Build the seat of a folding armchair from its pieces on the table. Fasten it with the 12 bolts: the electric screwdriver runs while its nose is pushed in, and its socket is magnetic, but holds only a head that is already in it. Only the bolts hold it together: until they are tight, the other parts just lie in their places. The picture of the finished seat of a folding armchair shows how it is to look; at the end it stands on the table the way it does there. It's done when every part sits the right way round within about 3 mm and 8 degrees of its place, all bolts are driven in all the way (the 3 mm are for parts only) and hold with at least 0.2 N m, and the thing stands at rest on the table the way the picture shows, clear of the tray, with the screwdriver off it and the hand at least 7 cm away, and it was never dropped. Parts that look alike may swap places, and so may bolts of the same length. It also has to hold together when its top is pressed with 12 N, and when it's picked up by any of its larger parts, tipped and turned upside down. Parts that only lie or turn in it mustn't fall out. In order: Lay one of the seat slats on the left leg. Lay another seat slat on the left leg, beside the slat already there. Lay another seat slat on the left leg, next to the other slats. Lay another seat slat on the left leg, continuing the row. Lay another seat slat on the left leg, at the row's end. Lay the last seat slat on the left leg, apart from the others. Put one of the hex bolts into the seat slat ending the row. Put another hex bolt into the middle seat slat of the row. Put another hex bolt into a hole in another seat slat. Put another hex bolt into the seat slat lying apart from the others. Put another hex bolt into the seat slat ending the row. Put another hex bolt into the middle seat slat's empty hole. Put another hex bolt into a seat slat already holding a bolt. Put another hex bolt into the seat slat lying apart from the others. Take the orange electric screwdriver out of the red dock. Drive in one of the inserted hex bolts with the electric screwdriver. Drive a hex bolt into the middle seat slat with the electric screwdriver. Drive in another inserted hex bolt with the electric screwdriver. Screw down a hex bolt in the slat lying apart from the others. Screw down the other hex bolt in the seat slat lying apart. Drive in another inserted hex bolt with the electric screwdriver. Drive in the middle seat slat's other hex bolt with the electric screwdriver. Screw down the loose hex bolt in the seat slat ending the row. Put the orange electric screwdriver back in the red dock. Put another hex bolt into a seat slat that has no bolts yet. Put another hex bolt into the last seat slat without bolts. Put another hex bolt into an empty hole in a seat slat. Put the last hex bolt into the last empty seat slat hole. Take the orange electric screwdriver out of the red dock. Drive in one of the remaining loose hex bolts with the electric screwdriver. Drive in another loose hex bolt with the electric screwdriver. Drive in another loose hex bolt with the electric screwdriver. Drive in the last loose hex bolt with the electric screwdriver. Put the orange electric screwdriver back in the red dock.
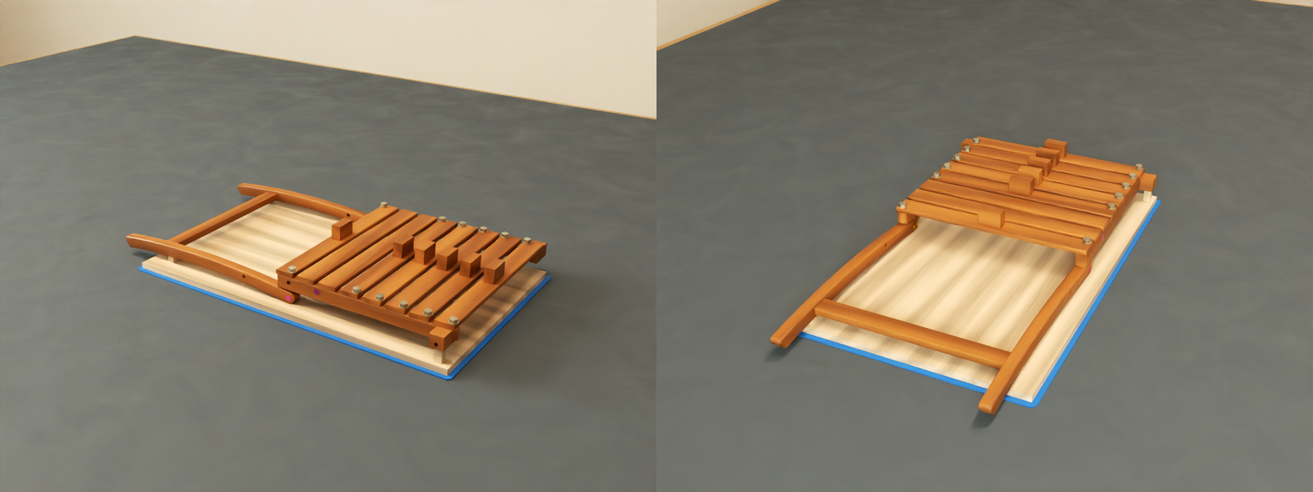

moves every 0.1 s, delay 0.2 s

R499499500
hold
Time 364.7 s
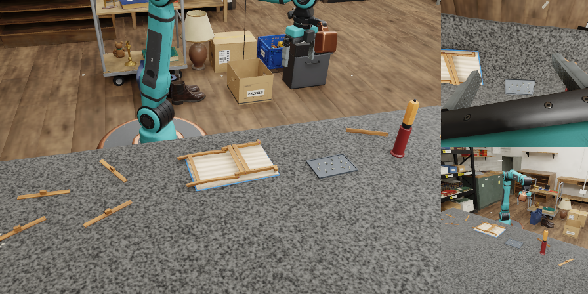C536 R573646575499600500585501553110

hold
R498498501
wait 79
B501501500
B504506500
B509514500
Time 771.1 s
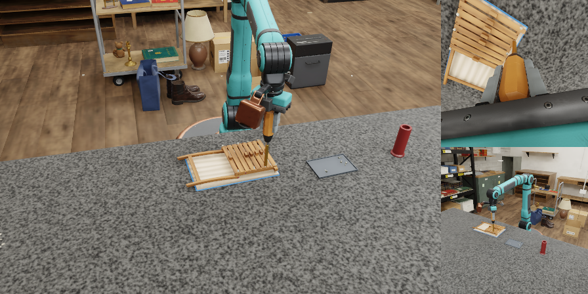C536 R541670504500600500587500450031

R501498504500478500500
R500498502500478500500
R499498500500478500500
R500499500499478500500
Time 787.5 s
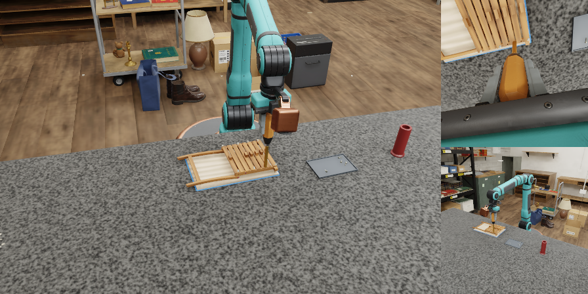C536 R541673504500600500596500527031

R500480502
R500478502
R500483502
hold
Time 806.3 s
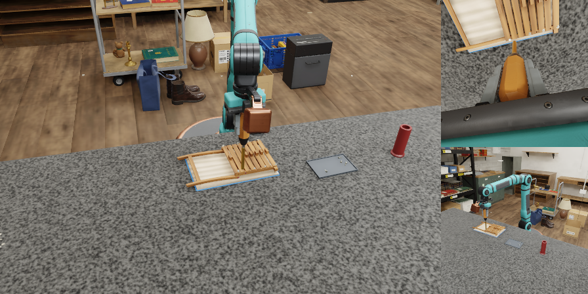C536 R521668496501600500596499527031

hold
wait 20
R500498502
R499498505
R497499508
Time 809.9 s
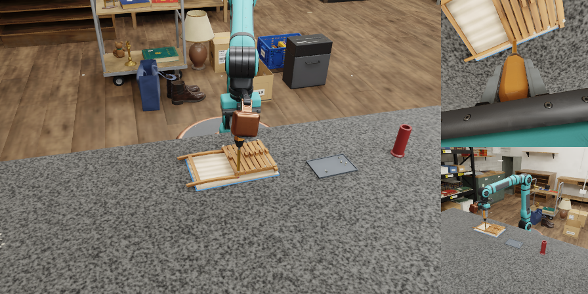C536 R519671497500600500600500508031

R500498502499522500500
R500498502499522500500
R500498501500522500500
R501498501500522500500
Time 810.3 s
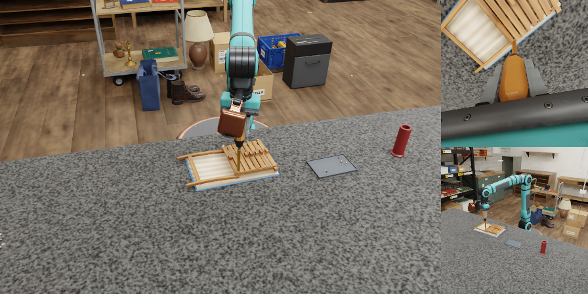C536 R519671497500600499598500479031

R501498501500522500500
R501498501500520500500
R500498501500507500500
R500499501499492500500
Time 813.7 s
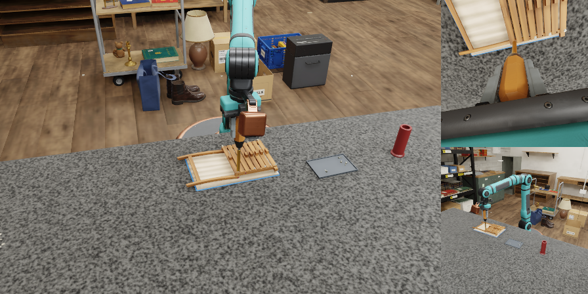C536 R519672498500600500596500527031

hold
hold
hold
hold
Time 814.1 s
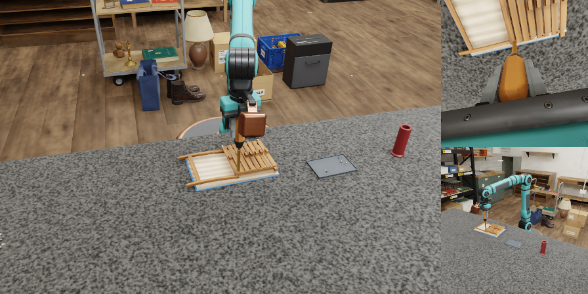C536 R519672498500600500596500527031

hold
hold
hold
hold
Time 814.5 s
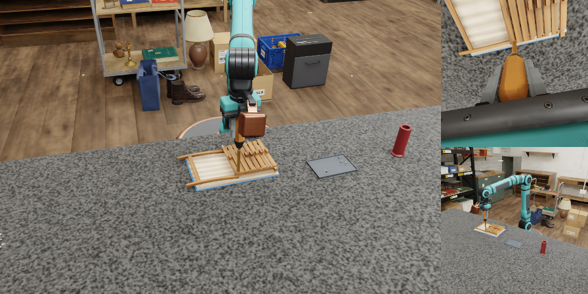C536 R519672498500600500596500527031

hold
hold
R500502501
hold
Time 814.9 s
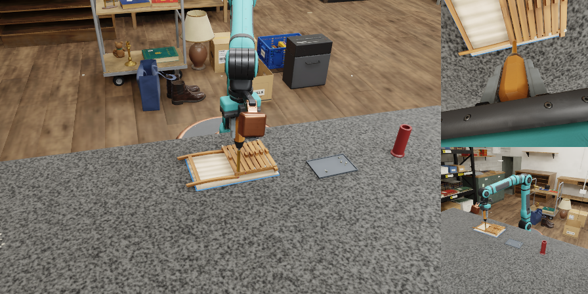C536 R519672498500600500596500527031

hold
hold
R501502502
hold
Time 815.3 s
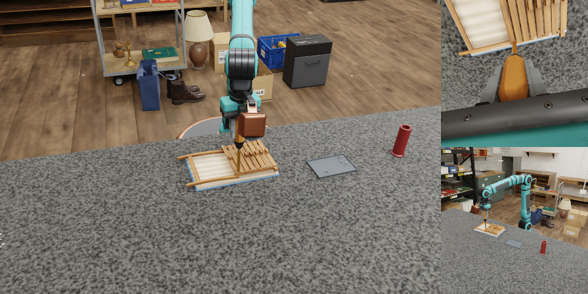C536 R518672498501600500596500527031

hold
R500501501
hold
R500502501
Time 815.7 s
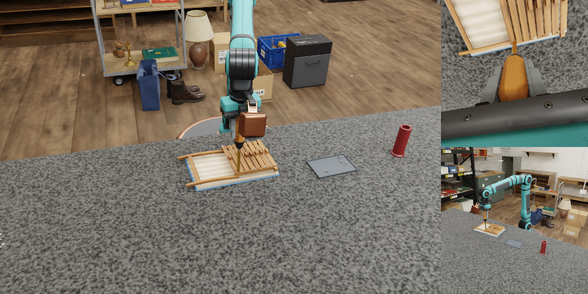C536 R519672498500600499596500527031

hold
hold
hold
hold
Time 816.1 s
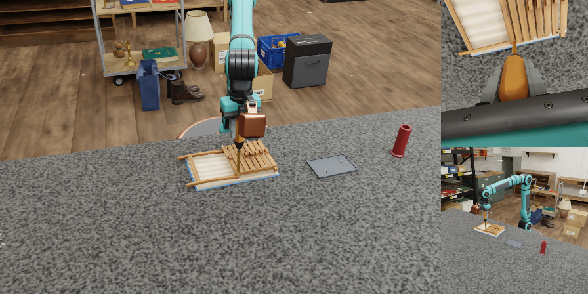C536 R519672498500600500596500527031

hold
hold
hold
hold
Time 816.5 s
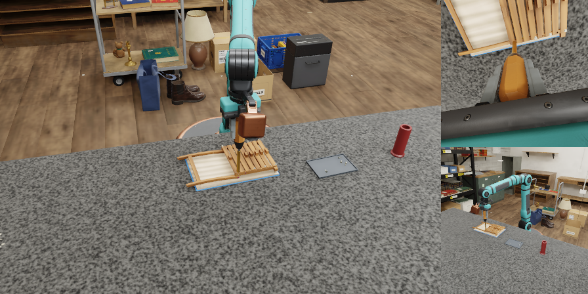C536 R519672498500600500596500527031

hold
hold
R500502501
hold
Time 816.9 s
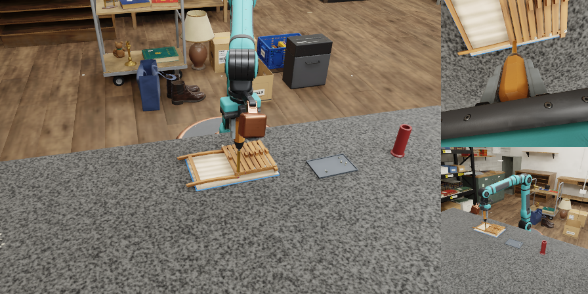C536 R519672498500600500596500528031

hold
hold
hold
hold
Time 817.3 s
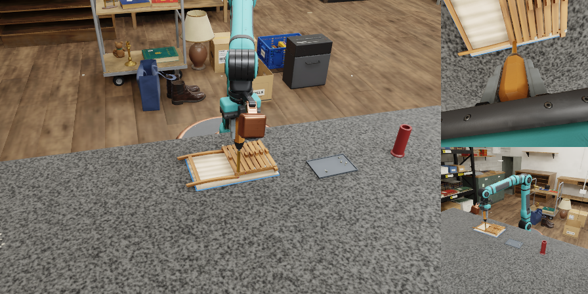C536 R519673498501600500596500527031

hold
hold
hold
R500499501
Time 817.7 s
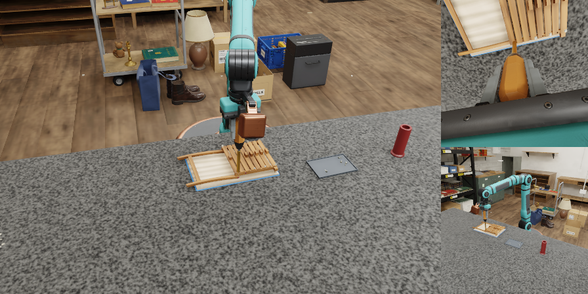C536 R519673498501600500596500527031

R501488501
R501477502
R501478502
hold
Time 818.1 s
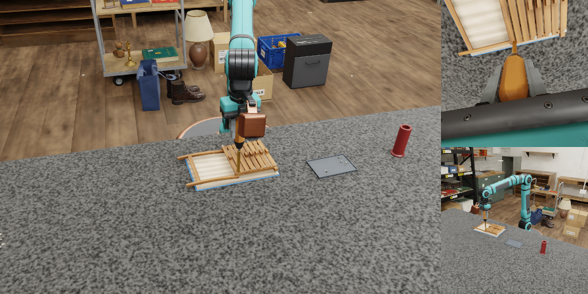C536 R519671497500600500596499527031

R500496501
hold
hold
hold
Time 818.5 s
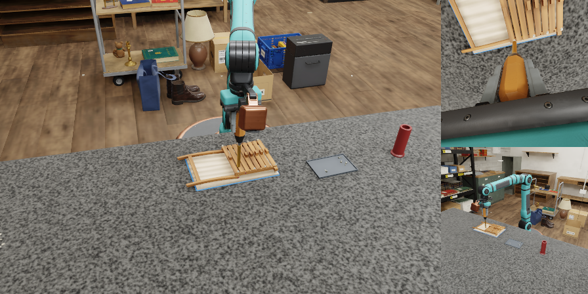C536 R519667498500600500596500527031

hold
hold
hold
hold
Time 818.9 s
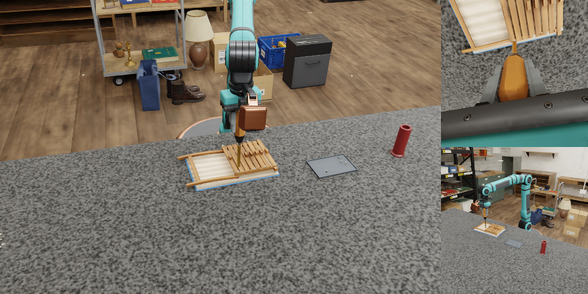C536 R519667498500600500596500527031

hold
hold
hold
hold
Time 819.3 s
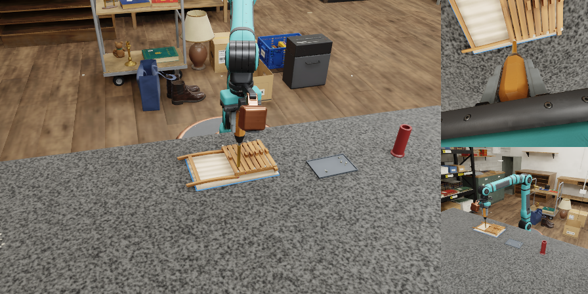C536 R519667498500600500596500527031

hold
R496497503
R485496507
R470496512
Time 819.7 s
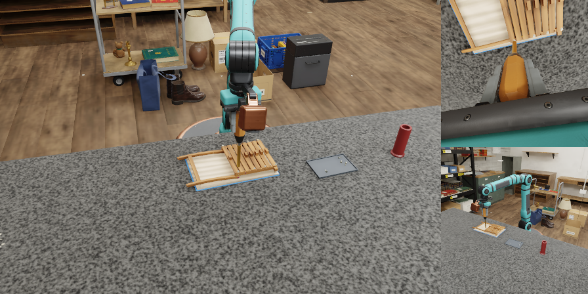C536 R519667498500600500596500527031

R456497518
R452499526
R464499539
R483499550
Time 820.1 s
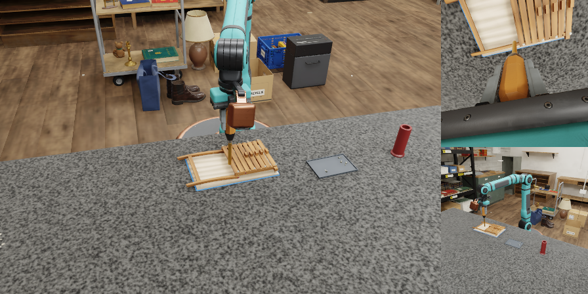C536 R509666501501600500596499527031

R506499556
R519500553
R522503542
R516505528
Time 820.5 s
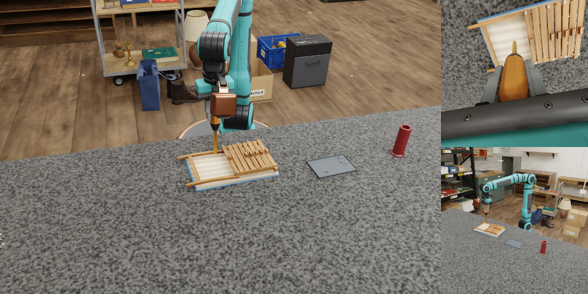C536 R502667520501600500596500527031

R509504515
R503501506500500500500
hold
hold
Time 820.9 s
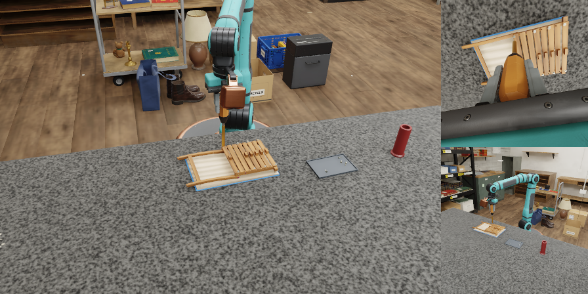C536 R507669530500600500596500527031

hold
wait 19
R500499505
R499500509
R498500510
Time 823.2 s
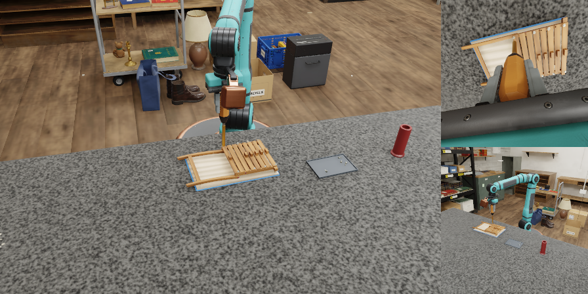C536 R507669530500600500596500527031

hold
R500501503
R500502502
hold
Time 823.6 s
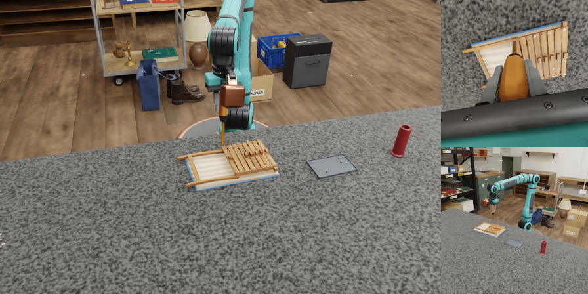C536 R507669532500600499596500527031

R500500501
R500499501
R499499501
R499499501
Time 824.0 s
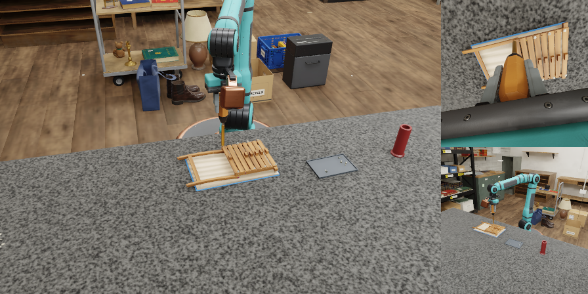C536 R507671532500600500596500527031

R501499500
R502499501
R501499502
hold
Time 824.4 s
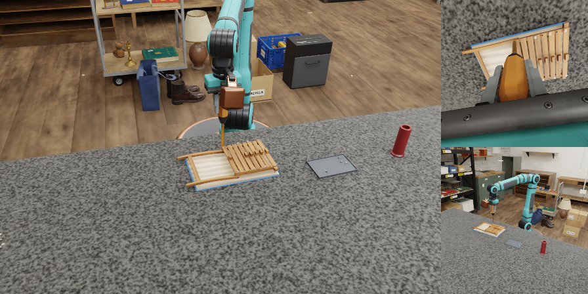C536 R506671532500600500596500527031

R499499501
hold
hold
hold
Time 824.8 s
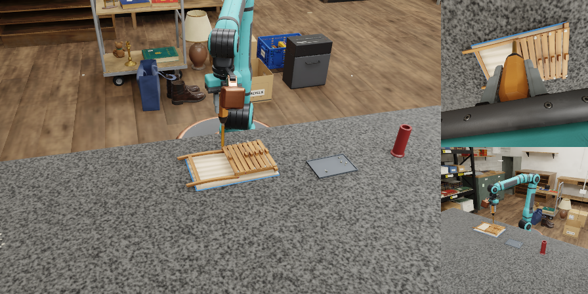C536 R506671532500600499596500527031

R501499502
hold
hold
R500499501
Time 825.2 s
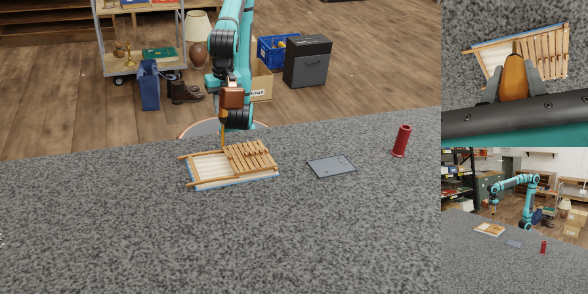C536 R506671532500600500596500527031

hold
hold
R500500501
R500501501
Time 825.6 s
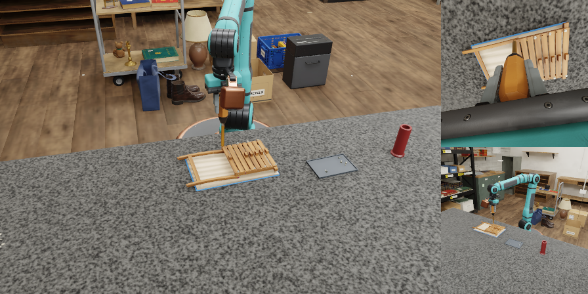C536 R506671532500600500596500527031

R500503501
hold
hold
hold
hold
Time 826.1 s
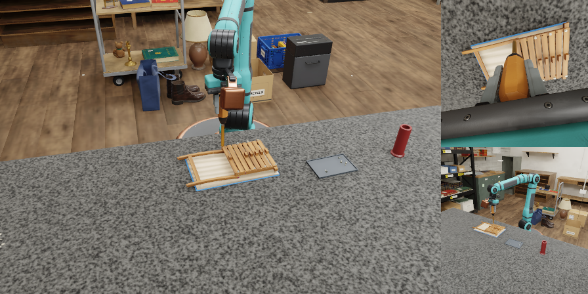C536 R506671532500600500596500527031

hold
hold
hold
R500502501
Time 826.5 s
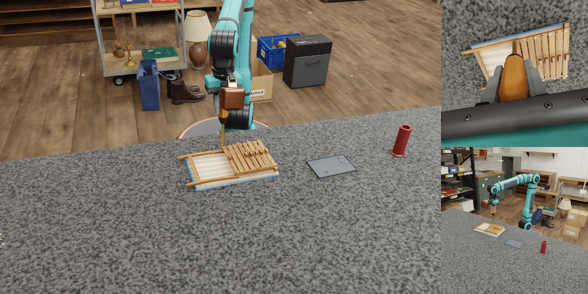C536 R506672532500600500596500527031

hold
hold
hold
hold
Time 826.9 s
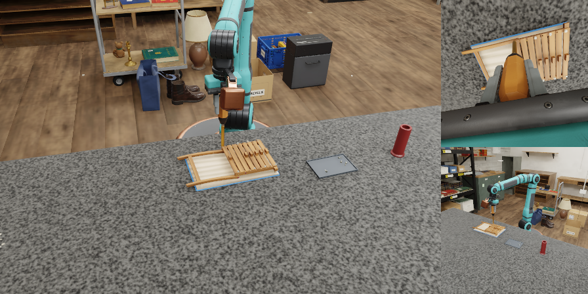C536 R506672532500600500596500527031

hold
hold
hold
hold
